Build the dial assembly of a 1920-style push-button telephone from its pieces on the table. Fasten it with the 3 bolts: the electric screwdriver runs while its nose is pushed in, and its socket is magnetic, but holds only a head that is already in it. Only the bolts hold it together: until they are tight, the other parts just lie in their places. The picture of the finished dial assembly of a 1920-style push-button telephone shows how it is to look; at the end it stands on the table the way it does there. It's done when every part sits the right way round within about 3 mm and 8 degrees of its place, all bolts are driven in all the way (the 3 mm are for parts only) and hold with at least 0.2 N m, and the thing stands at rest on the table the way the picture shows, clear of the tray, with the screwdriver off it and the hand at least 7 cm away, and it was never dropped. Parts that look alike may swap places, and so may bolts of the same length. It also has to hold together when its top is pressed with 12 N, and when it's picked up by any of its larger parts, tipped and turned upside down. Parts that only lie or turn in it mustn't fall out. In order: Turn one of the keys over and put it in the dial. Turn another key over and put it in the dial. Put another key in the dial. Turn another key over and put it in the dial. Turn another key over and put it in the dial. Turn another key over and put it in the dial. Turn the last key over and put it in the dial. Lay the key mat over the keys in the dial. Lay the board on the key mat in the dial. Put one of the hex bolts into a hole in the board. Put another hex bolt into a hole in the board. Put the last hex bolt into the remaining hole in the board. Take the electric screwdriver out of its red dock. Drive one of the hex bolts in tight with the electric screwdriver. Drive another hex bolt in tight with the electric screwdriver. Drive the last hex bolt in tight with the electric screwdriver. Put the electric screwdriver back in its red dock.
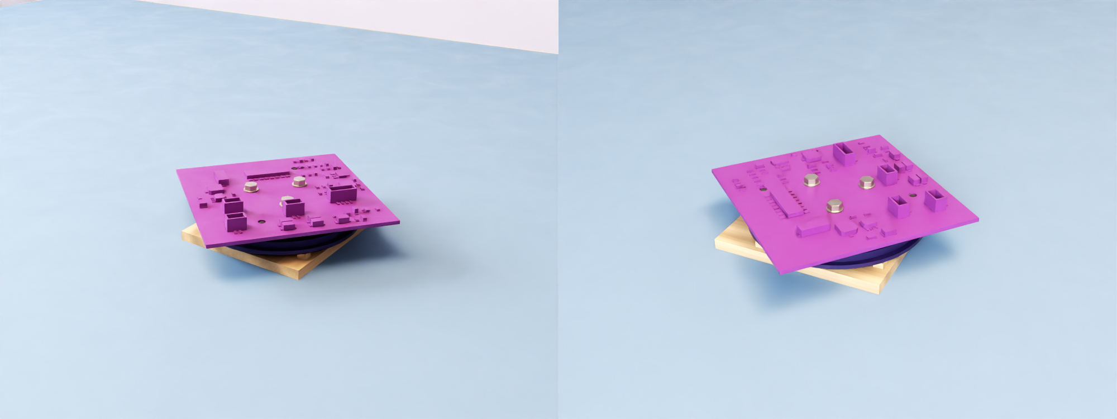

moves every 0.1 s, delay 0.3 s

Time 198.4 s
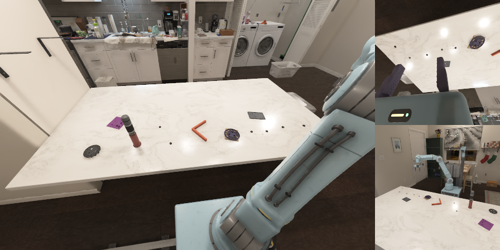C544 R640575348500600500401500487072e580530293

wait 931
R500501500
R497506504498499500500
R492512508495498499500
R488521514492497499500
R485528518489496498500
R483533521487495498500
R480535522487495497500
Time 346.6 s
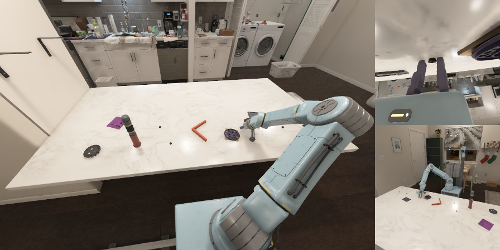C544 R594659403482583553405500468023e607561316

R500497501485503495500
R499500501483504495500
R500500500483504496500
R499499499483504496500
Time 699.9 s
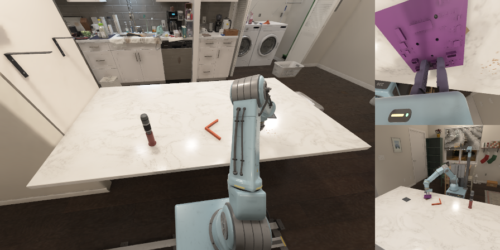C544 R602654383500600500581500558022e551556340

R502491500502500501500
R504484496506500504500
R505482493511500507500
R505486491511500507500
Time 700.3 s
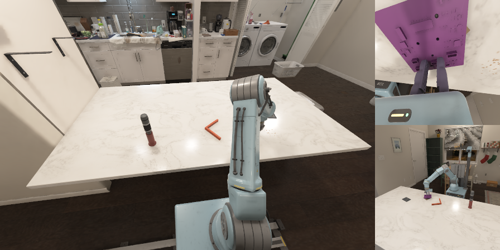C544 R602653383499600501581500558018e551554339

R504490493508500506500
R502494497504500504500
R501498499502500501500
hold
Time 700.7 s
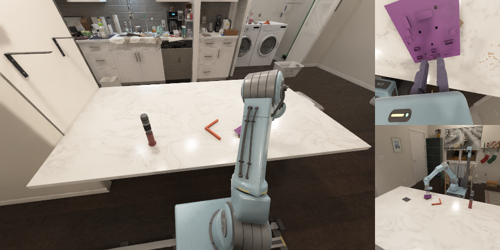C544 R604647380490599514581500558018e559547331

hold
hold
hold
hold
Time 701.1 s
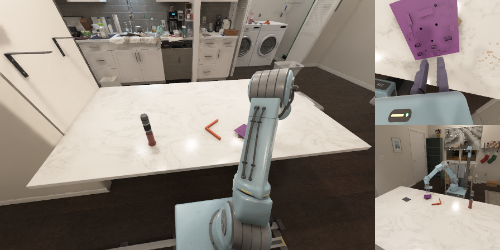C544 R604646379488598517581499558018e560546330

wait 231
R499500501500497501500
R497500503501493501500
R497500504501490501500
R496500504501488501500
R496501504502486502500
R494500506503483503500
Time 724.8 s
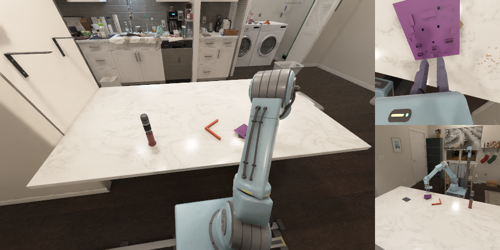C544 R603646381486598517576500565018e561546330

R493500506502482502500
R492501506502481502500
R493501506502482503500
R494500506501482503500
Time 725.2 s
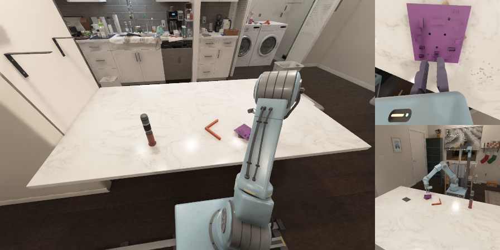C544 R601646383479596515557500582018e565547330

R494499507501481503500
R494500506501482503500
R494501505501482503500
R493500506500482504500
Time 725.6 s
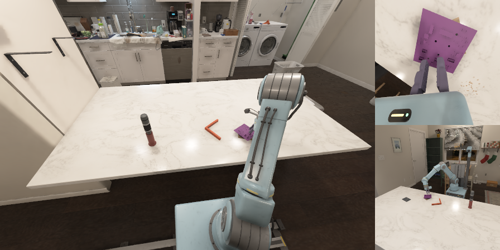C544 R598646386471595510532500595018e569549331

R494500506500482504500
R494501506500482503500
R494500506500482503500
R494500506500482503500
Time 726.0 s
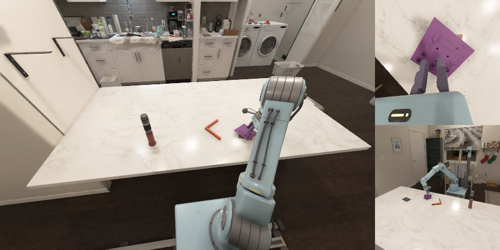C544 R595646388464593501504500600018e573553333

R495500505500482503500
R494500505499482503500
R494501505499482503500
R494501505499482503500
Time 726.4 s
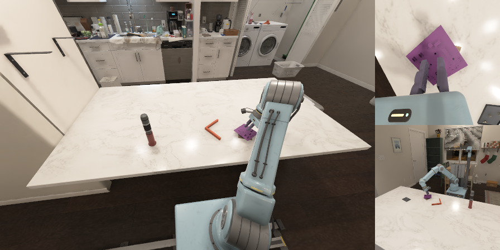C544 R593646391461592491476500597018e575557336

R495501505498482503500
R495500505498482503500
R495500505498482503500
R495500505498481503500
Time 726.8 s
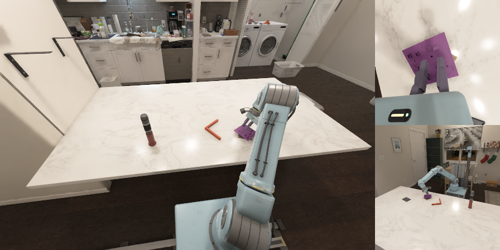C544 R590646393461590478450500587018e576563340

R495501505498481502500
R495500505498482502500
R496500505497482502500
R496501506497482502500
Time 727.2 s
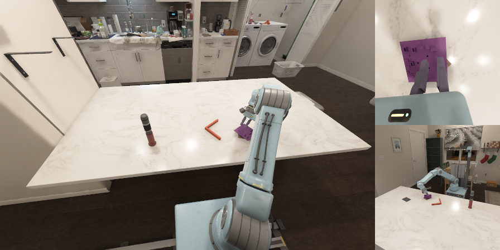C544 R588646395466587464428500569018e576569344

R496500505497482502500
R497500504497482502500
R497501505497482501500
R496501506497482501500
